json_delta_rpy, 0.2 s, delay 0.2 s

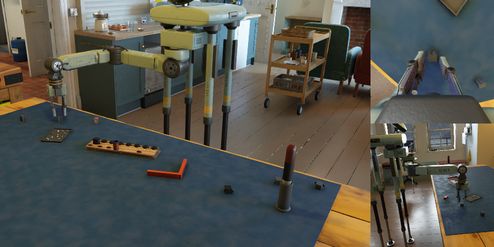R 648 -435 53, 0 0 -100, 89 -46 0, 34. Base. Camera 1797 1035 707, -79 -49 -37, -53 85 2

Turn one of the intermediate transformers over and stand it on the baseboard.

{"arm": {"position": {"x": 0.7, "y": 0.2, "z": -9.8}}}
